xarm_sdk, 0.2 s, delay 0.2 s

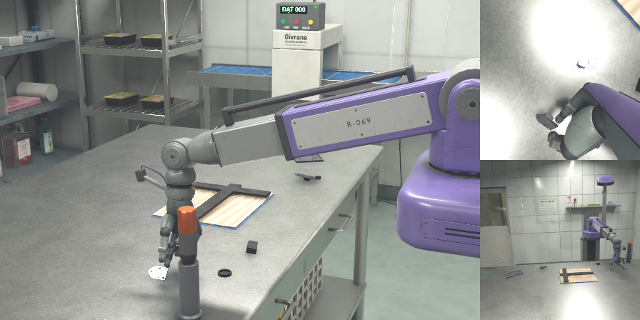R 647 83 39, -2 70 -71, 1 -71 -70, 3, tips 15 32 122, 16 63 122, 6 36 87, -9 32 78, -19 32 70. Base. Camera -19 1236 652, 37 -88 -28, -92 -39 -1
arm.set_servo_cartesian([646.7, 82.7, 39.2, -135.6, 0.4, 0.9])
arm.set_gripper_position(23)
arm.move_thumb(14.8, 32.1, 121.8)
arm.move_index(15.6, 62.9, 122.1)
arm.move_middle(6.4, 36.3, 86.7)
arm.move_ring(-9.1, 31.6, 78.1)
arm.move_little(-18.7, 32.3, 70.3)
base.move(0.0, 0.0, 0.0)

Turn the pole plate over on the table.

arm.set_servo_cartesian([646.2, 81.5, 33.2, -135.6, 0.3, 0.9])
arm.move_index(15.1, 63.0, 122.1)
arm.move_middle(6.4, 36.3, 86.2)
arm.move_ring(-9.2, 31.5, 77.9)
arm.move_little(-17.8, 32.1, 69.9)
base.move(-0.1, -0.3, 0.0)
